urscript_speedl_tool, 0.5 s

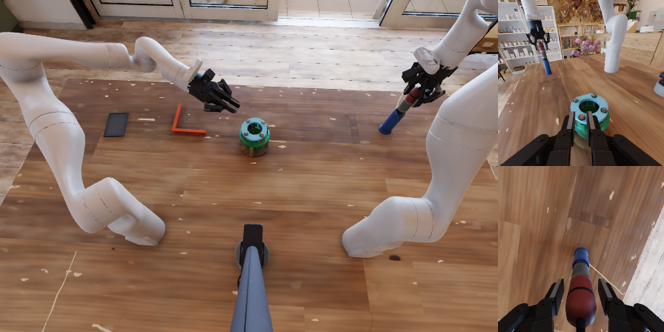R 539 614 570, 0 100 0, -21 0 98, 50. L -58 643 555, 87 34 -37, -41 6 -91, 17. Camera 806, 0 89 45, 100 0 0

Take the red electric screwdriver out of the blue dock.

speedl(in_tool([0.000, -0.001, -0.001, 0.00, 0.00, 0.00]), a=5) # right
rq_move(255) # right
speedl(in_tool([0.000, 0.000, 0.000, 0.00, 0.00, 0.00]), a=5) # left
rq_move(205) # left
